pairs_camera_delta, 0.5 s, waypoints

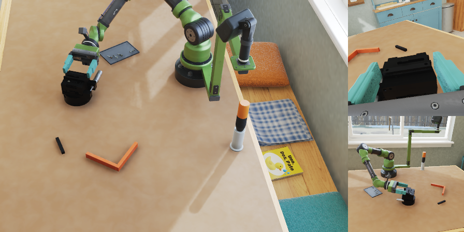R -365 -169 1922, -24 75 -62, -97 -19 14, 84. Camera 1354, 4 -71 -70

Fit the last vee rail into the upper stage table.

position x=+0 y=-10 z=-17 rotation rx=+1.3 ry=-2.1 rz=+0.0
